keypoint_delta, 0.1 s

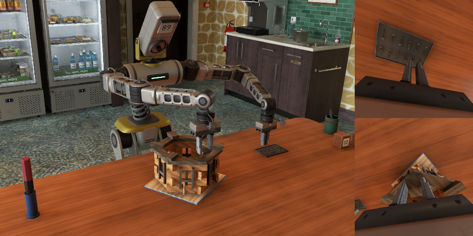R 114 621 1348, 1 100 2, -89 2 -46, 33. L 453 779 1783, -2 100 -1, -81 -2 -59, 11. Base. Camera 827, 0 34 94, 100 -1 0

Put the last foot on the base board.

R503515497467501482526499511 L502509501503500501504500500
